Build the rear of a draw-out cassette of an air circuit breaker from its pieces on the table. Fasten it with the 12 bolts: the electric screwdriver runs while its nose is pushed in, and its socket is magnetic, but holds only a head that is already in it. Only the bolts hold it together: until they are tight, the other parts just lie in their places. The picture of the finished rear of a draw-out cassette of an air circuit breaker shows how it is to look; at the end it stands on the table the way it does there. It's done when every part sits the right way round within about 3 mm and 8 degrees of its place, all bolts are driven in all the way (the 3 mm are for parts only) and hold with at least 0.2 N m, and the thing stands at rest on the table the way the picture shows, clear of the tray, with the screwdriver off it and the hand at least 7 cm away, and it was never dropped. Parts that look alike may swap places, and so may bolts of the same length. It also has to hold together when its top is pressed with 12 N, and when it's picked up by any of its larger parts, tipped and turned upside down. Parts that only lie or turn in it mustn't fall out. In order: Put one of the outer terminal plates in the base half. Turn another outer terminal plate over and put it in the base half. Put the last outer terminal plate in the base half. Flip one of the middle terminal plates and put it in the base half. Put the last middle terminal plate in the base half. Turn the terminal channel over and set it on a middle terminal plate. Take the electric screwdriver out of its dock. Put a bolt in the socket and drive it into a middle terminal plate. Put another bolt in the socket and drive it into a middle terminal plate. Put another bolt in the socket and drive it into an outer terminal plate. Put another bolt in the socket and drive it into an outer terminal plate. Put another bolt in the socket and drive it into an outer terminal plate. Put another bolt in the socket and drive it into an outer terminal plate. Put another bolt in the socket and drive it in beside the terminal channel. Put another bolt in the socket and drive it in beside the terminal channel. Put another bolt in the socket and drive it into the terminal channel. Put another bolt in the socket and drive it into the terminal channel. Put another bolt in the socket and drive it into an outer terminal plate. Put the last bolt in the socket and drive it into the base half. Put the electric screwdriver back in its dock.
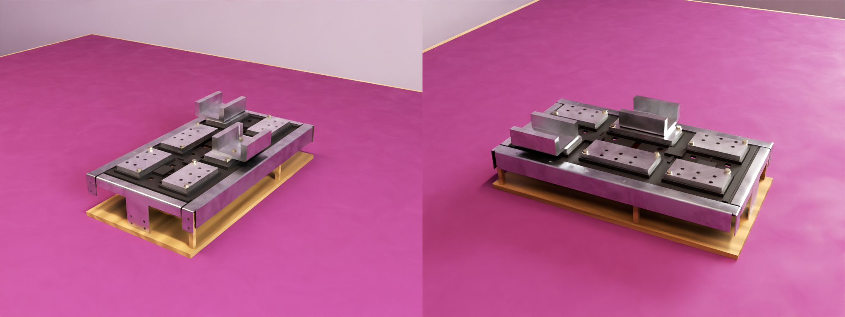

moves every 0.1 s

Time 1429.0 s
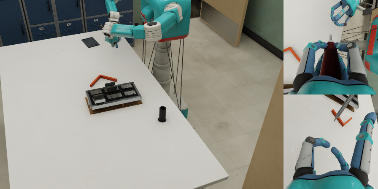C538 R449773756500563422403520516009t500488611i592500612m500511611r405500610e441731869 L455747713504574567495433574026t500520622i520500622m500481622r481500622e517694645

R478499525510525473500 L522498461484488491500t502471481m507539467
R477501527511528471500 L523499459483486491500t502471482m507539468
R477502528511530472500 L523498458483485492500t502471482m507539468
R476501527511531473500 L524496457483485493500t502471481m507539467
R475500526511532474500e499490509 L524497458483484494500t502471481m507539467
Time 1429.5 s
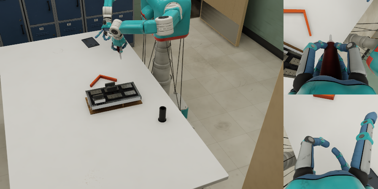C538 R436774771500577436447554565013t500487611i592500612m500513611r404500609e442727877 L467748690502591542465461585026t500520622i520500622m500481622r481500622e532684641

R476500526511533476500 L523498458484484495500t502471481m507539467
R475501527511534478500 L522497457484484496500t502471481m507539467
R475502528511535479500 L522497458484484497500t502471481m507539467
R476503527511535480500 L521499461484484498500t502471481m507539467
R476503527511536482500 L518503466486486499500t502471481m507539467
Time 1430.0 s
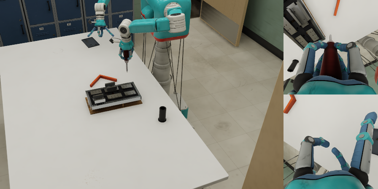C538 R423776786500589454521545587013t500487611i592500612m500513611r404500609e442723880 L478748666499599513437489577026t500520622i520500622m500481622r481500622e547680641

R475505528512538483500 L515508473489489499500t502471481m507539467
R474508529512540484500 L511511481493492500500t502471481m507539467
R473510528511541486500 L506512490496496500500t502471481m507539467
R473512528511542488500 L503511496t502471481m507539467e498499500
R473513529512544489500 L501507500t502471481m507539467
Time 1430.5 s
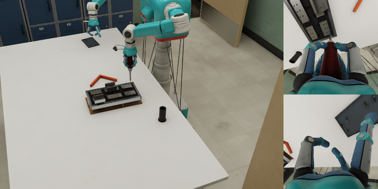C538 R408782802500596474586514549013t500487611i592500612m500513611r404500609e442721880 L483755656499600501428499570026t500520622i520500622m500481622r481500622e551680640

R472514530512544491500 L500502500t502471481m507539467
R472515529512544493500 Lt502471481m507539467
R475514527511542495500 L501498500t502471481m507539467
R478512523510537497500 Lt502471481m507539467
R484508518508528499500 L501497501t502471481m507539467
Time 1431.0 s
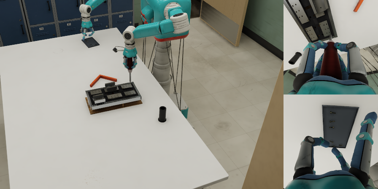C538 R394791817500600495596498474013t500487611i592500612m500513611r404500609e440723874 L483757656499600501428499570026t500520622i520500622m500481622r481500622e551680640

R490505512505519500500 Lt502471481m507539467
R495502507503511500500 Lt502471481m507539467
R498500503 Lt502471481m507539467r534500475
R500498501 Lt502471481m507539467
R501498500500500500500 Lt502471481m507539467
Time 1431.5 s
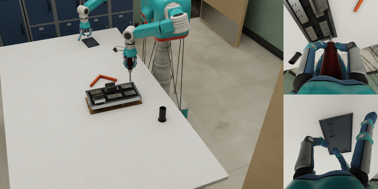C538 R391793821500600500590500456013t500487611i592500612m500513611r404500609e439723872 L483757656499600501428499570026t500520622i520500622m500481622r481500622e551680640

Lt502471481m507539467
Lt502471481m507539467
Lt502471481m507539467
Lt502471481m507539467
Lt502471481m507539467
Lt502471481m507539467
Lt502471481m507539467
Lt502471481m507539467
Lt502471481m507539467
Lt502471481m507539467
Lt502471481m507539467
Lt502471481m507539467
Lt502471481m507539467
Lt502471481m507539467
Lt502471481m507539467
Lt502471481m507539467
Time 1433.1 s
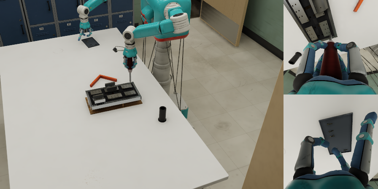C538 R391793821500600500590500456013t500487611i592500612m500513611r404500609e439723872 L483757656499600501428499570026t500520622i520500622m500481622r481500622e551680640

Lt502471481m507539467
Lt502471481m507539467
Lt502471481m507539467
Lt502471481m507539467
Lt502471481m507539467
Lt502471481m507539467
Lt502471481m507539467
Lt502471481m507539467
Lt502471481m507539467
Lt502471481m507539467
Lt502471481m507539467
Lt502471481m507539467
Lt502471481m507539467
Lt502471481m507539467
Lt502471481m507539467
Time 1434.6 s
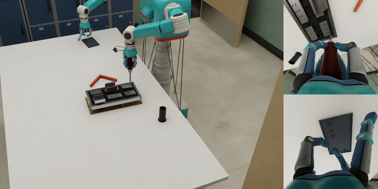C538 R391793821500600500590500456013t500487611i592500612m500513611r404500609e439723872 L483757656499600501428499570026t500520622i520500622m500481622r481500622e551680640

Lt502471481m507539467
Lt502471481m507539467
Lt502471481m507539467
Lt502471481m507539467
Lt502471481i460500469m507539468
Lt502471481m507539468
Lt502471481m507539467
Lt502471481i460500468m507539467
Lt502471481m507539467
Lt502471481m507539467
Lt502471481m507539467
Lt502471481m507539467
Lt502471481m507539467
Lt502471481m507539467
Lt502471481m507539467
Lt502471481m507539467
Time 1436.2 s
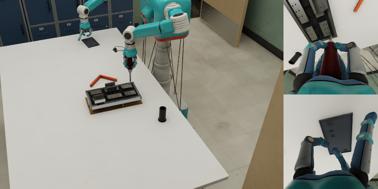C538 R391793821500600500590500456013t500487611i592500612m500513611r404500609e439723872 L483757656499600501428499570026t500520622i520500622m500481622r481500622e551680640

Lt502471481m507539467
Lt502471481m507539467
Lt502471481m507539467
Lt502471481m507539467
Lt502471481m507539467r534499475
Lt502471481m507539467r534499475
Lt502471481m507539467r534499475
Lt502471481m507539467r534499475
Lt502471481m507539467r534499475
Lt502471481m507539467r534499475
Lt502471481m507539467r534499475
Lt502471481m507539467r534499475
Lt502471481m507539467r534499475
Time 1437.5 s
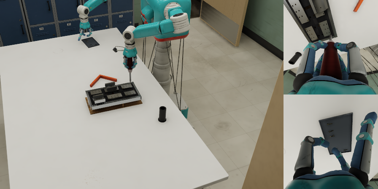C538 R391793821500600500590500456013t500487611i592500612m500513611r404500609e439723872 L483757656499600501428499570026t500520622i520500622m500481622r481500622e551680640

Lt502471481m507539467r534499475
Lt502471481m507539467r534499475
L501498500t502471481m507539467r534499475
L500499500t502471481m507539467r534499475
L500500500500499501500t502471481m507539467r534499475
L501501500t502471481m507539467r534499475
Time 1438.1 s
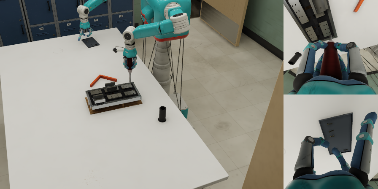C538 R391793821500600500590500456013t500487611i592500612m500513611r404500609e439723872 L483757656498600501428498569026t500520622i520500622m500481622r481500622e551680640

L502501500t502471481m507539467r534499475
L501500501t502471481m507539467r534499475
L501499501t502471481m507539467r534499475
L501500500t502471481m507539467r534499475
L501500500t502471481m507539468r534499475
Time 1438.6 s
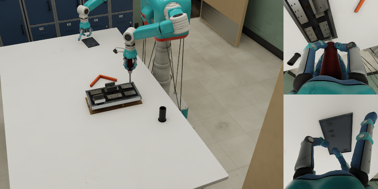C538 R391793821500600500590500456013t500487611i592500612m500513611r404500609e439723872 L483759656498600501428498569026t500520622i520500622m500481622r481500622e551681640

L501500501t502471481m507539467r534499475
L501501501t502471481m507539467r534499475
L501501500t502471481m507539468r534499475
L501498500t502472481i460499469m507539468r534499475
Lt502472481i460499469m507539468r534499475
Lt502471481i460499469m507539468r534499475
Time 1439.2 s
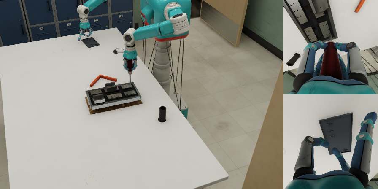C538 R391793821500600500590500456013t500487611i592500612m500513611r404500609e439723872 L483760656498600501428498569026t500520622i520500622m500481622r481500622e550681640

Lt502472481i460499469m507539468r534499475
Lt502472481i460499469m507539468r534499475
Lt502472482i460499469m507539468r534499475
Lt502472482i460499469m507539468r534499475
Lt502472482i460499469m507539468r534499475
Lt502472481i460499469m507539468r534499475
Lt502472481i460499469m507539468r534499475
Lt502472482i460499469m507539468r534499475
Lt502472482i460499469m507539468r534499475
Lt502472482i460499469m507539468r534499475
Lt502472481i460499469m507539468r534499475
Lt502472481i460499469m507539468r534499475
Lt501472482i460499469m507539468r534499475
Lt501472482i460499469m507539468r534499475
Lt501472482i460499469m507539468r534499475
Lt501472482i460499469m507539468r534499475
Lt501472482i460499469m507539468r534499475
Lt501472482i460499469m507539468r534499475
Lt501472482i460499469m507539468r534499475
Lt501472482i460499469m507539468r534499475
Lt501472482i460499469m507539468r534499475
Lt501472482i460499469m507539468r534499475
Lt501472482i460499469m507539468r534499475
Lt501472482i460499469m507539468r534499475
Lt501472482i460499469m507539468r534499475
Lt501472482i460499469m507539468r534499475
Lt501472482i460499469m507539468r534499475
Lt501472482i460499469m507539468r534499475
Lt501472482i460499469m507539468r534499475
Lt501472482i460499469m507539468r534499475
Lt501472482i460499469m507539468r534499475
Lt501472482i460499469m507539468r534499475
Lt501472482i460499469m507539468r534499475
Lt501472482i460499469m507539468r534499475
Lt501472482i460499469m506539468r534499475
Lt501472482i460499469m506539468r534499475
Lt501472482i460499469m506539468r534499475
Lt501472482i460499469m506539468r534499475
Lt501472481i460499468m506539467r534499474
Lt501472481i460499468m506539467r534499474
Lt501472482i460499469m506539468r534499475
Lt501472481i460499469m506539468r534499475
Lt501472481i460499469m506539468r534499475
Lt501472482i460499469m506539468r534499475
Lt501472482i460499469m506539468r534499475
Lt501472482i460499469m506539468r534499475
Lt501472482i460499469m506539468r534499475
Lt501472482i460499469m506539468r534499475
Lt501472482i460499469m506539468r534499475
Lt501472482i460499469m506539468r534499475
Lt501472482i460499469m506539468r534499475
Lt501472482i460499469m506539468r534499475
Lt501472482i460499469m506539468r534499475
Lt501472482i460499469m506539468r534499475
Lt501472482i460499469m506539468r534499475
Lt501472482i460499469m506539468r534499475
Lt501472482i460499469m506539468r534498475
Lt501472482i460499469m506539468r534498475
Lt501472482i460499469m506539468r534498475
Lt501472482i460499469m506539468r534498475
Lt501472482i460499469m506539468r534498475
Lt501472482i460499469m506539468r534498475
Lt501472481i460499468m506539468r534498475
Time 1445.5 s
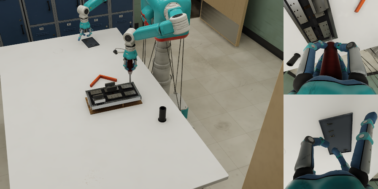C538 R391793821500600500590500456013t500487611i592500612m500513611r404500609e439723872 L483760656498600501428498569026t500520622i520500622m500481622r481500622e550681640

Lt501472481i460499468m506539468r534498475
Lt501472482i460499469m506539468r534498475
L501499500t501472482i460499469m506539468r534498475
L501500500t501472482i460499469m506539468r534498475
L501500501t501472482i460499469m506539468r534498475
L501501501t501472482i460499469m506539468r534498475
Lt501472481i460499469m506539468r534498475
Lt501472481i460499469m506540468r534498475
Lt501472481i460499469m506540468r534498475
Lt501472482i460499469m506540468r534498475
Lt501472482i460499469m506539468r534498475
Lt501472482i460499469m506539468r534498475
Lt501472481i460499469m506539468r534498475
Lt501472482i460499469m506539468r534498475
L501501500t501472482i460499469m506539468r534498475
L501503500t501472482i460499469m506539468r534498475
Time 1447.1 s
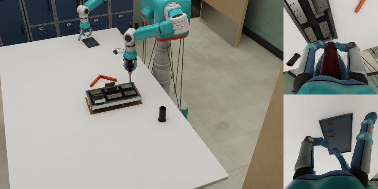C538 R391793821500600500590500456013t500487611i592500612m500513611r404500609e439723872 L483760656498600501428498569026t500520622i520500622m500481622r481500622e550681640

L501504500t501472482i460499469m506539468r534498475
L501504501t501472482i460499469m506539468r534498475
Lt501472482i460499469m506539468r534498475
Lt501472481i460499469m506540468r534498475
Lt501472481i461498469m506540468r534498475
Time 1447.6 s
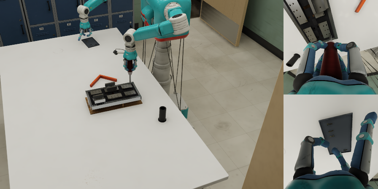C538 R391793821500600500590500456013t500487611i592500612m500513611r404500609e439723872 L483761656498600501428498569026t500520622i520500622m500481622r481500622e550681640

Lt501472481i461498469m506539468r534498475
Lt501472482i460498469m506539468r534498475
L501503500t501472482i460498469m506539468r534498475e500506498
L502504500t501472482i460498469m506540468r534498475
L502505500t501472482i460498469m506539468r534498475
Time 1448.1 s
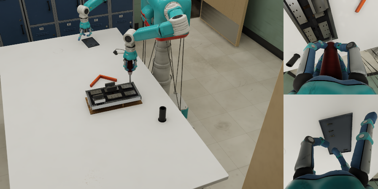C538 R391793821500600500590500456013t500487611i592500612m500513611r404500609e440723872 L483761656498600501428498569026t500520622i520500622m500481622r481500622e550682640

Lt501472482i461498469m506540468r534498475
Lt501472481i461498469m506539468r534498475
L501505500t501472481i460498468m506539468r534498475
Lt501472481i460498468m506539468r534498475
Lt501472482i460498469m506539469r534498475
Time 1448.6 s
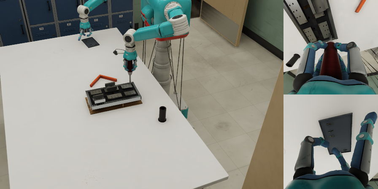C538 R391793821500600500590500456013t500487611i592500612m500513611r404500609e440723872 L483761656498600500428498569026t500520622i520500622m500481622r481500621e550683640

L502505500t501472482i461498469m506539469r534498475
Lt501472482i461498469m506539469r534498475
Lt501472481i461498469m506539468r534498475
Lt501472481i461498469m506539468r534498475
Lt501472482i460498469m506539469r534498475
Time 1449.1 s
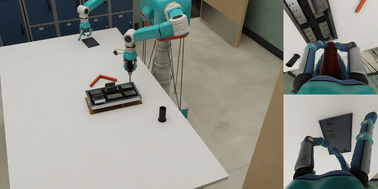C538 R391793821500600500590500456013t500487611i592500612m500513611r404500609e440723872 L483762656498600500428498569026t500520622i520500622m500481622r481500621e550683640

L502505500t501472482i460498469m506539469r534498475
Lt501472481i461498469m506539468r534498475
Lt501472481i461498469m506539468r534498475
L501505500t501472481i461498469m506539468r534498475
Lt501472482i460498469m506539469r534498475
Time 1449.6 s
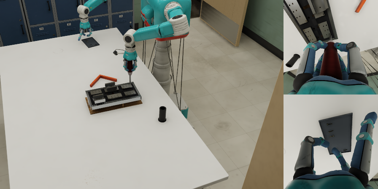C538 R391793821500600500590500456013t500487611i592500612m500513611r404500609e440723872 L483762656498600500428498569026t500520622i520500622m500481622r481500621e550683640

L502505500t501472481i460498468m506539469r534498475
Lt501472482i460498469m506539469r534498475
L502505500t501472482i461498469m506539469r534498475
Lt501472481i461498469m506539468r534498475
Lt501472482i461498469m506539469r534498475
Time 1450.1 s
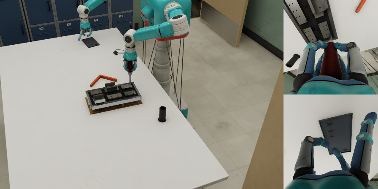C538 R391793821500600500590500456013t500487611i592500612m500513611r404500609e440723872 L483762656498600500428498569026t500520622i520500622m500481622r481500621e550683640

L502506500t501472482i460498469m506539469r534498475
Lt501472482i460498469m506539469r534498475
Lt501472482i461498469m506539469r534498475
Lt501472482i461498469m506539469r534498475
Lt501472482i461498469m506539469r534498475
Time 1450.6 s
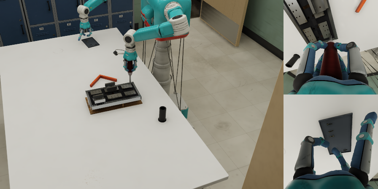C538 R391793821500600500590500456013t500487611i592500612m500513611r404500609e440723872 L483762656498600500428498569026t500520622i520500622m500481622r481500621e550683640

Lt501472482i460498469m506539469r534498475
Lt501472482i460498469m506539469r534498475
Lt501472482i461498469m506539469r534498475
Lt501472482i461498469m506539469r534498475
Lt501472482i460498469m506539469r534498475
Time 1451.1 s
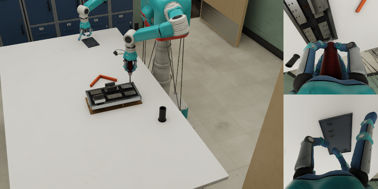C538 R391793821500600500590500456013t500487611i592500612m500513611r404500609e440723872 L483762656498600501428498569026t500520622i520500622m500481622r481500621e550683640

Lt501472481i460498468m506539468r534498475
L501505500t501472482i460498469m506539469r534498475
Lt501472482i461498469m506539469r534498475
L502505500t501472482i461498469m506539469r534498475
Lt501472482i460498468m506539468r534498475
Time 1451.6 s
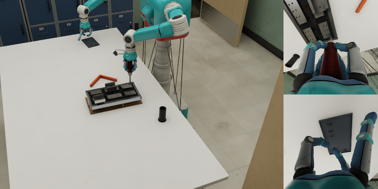C538 R391793821500600500590500456013t500487611i592500612m500513611r404500609e440723872 L483762656498600500428498569026t500520622i520500622m500481622r481500621e550683640

Lt501472482i461498469m506539469r534498475
Lt501472481i461498469m506539469r534498475
Lt501472481i461498469m506539469r534498475
Lt501472482i461498469m506539469r534498475
Lt501472482i461498469m506539469r534497475
Lt501472482i461498469m506539469r534497475
Lt501472482i461498469m506539469r534497475
Lt501472482i461498469m506539469r534497475
Lt501472482i461498469m506539469r534497475
Lt501472482i461498469m506539469r534497475
Lt501472482i461498469m506539469r534497475
Lt501472482i461498469m506539469r534497475
Lt501472482i461498469m506539469r534497475
Lt501472482i461498469m506539469r534497475
Lt501472482i461498469m506539469r534497475
Lt501472482i461498469m506539469r534497475
Lt501472482i461498469m506539469r534497475
Lt501472482i461498469m506539469r534497475
Lt501472482i461498469m506539469r534497475
Lt501472482i461498469m506539469r534497475
Lt501472482i461498469m506539469r534497475
Lt501472482i461498469m506539469r534497475
Lt501472482i461498469m506539469r534497475
Lt501472482i461498469m506539469r534497475
Lt501472482i461498469m506539469r534497475
Lt501472482i461498469m506539469r534497475
Lt501472482i461498469m506539469r534497475
Lt501472482i461498469m506539469r534497475
Lt501472482i461498469m506539469r534497475
Lt501472482i461497469m506539469r534497475
Lt501472482i461497469m506539469r534497475
Lt501472482i461497469m506539469r534497475
Lt501472482i461497469m506539469r534497475
Lt501472482i461497469m506539469r534497475
Lt501472482i461497469m506539469r534497475
Lt501472482i461497469m506539469r534497475
Lt501472482i461497469m506539469r534497475
Lt501472482i461497469m506539469r534497475
Lt501472482i461497469m506539469r534497475
Lt501472482i461497469m506539469r534497475
Lt501472482i461497469m506539469r534497475
Lt501472482i461497469m506539469r534497475
Lt501472482i461497469m506539469r534497475
Lt501472482i461497469m506539469r534497475
Lt501472482i461497469m506539469r534497475
Lt501472482i461497469m506539470r534497476
Lt501472482i461497469m506539470r534497476
Lt501472482i461497469m506539469r534497475
Lt501472482i461497469m506539469r534497475
Lt501472482i461497469m506539469r534497475
Lt501472482i461497469m506539470r534497476
Lt501472482i461497469m506539470r534497475
L502504500t501472482i461497468m506539469r534497475
L502502500t501473482i461497469m506539469r534497475
L502499500t501472482i461497469m506539469r534497475
L501495500t501472482i461497469m506539468r534497475
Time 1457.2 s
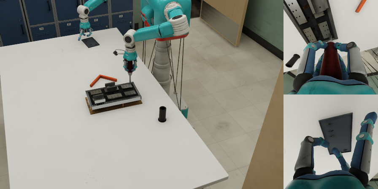C538 R391793821500600500590500456013t500487611i592500612m500513611r404500609e440723872 L483762656498600501428498569026t500520622i520500622m500481622r481500622e550683640

L501490500t501472482i461497469m506540468r534497475
L501485500t501472482i460497468m506540468r534497475
L500480501t501472482i460497468m506540468r534497475
L501482501t501472482i460497468m506540468r534497475
L501487500t501472482i460497468m506540468r534497475
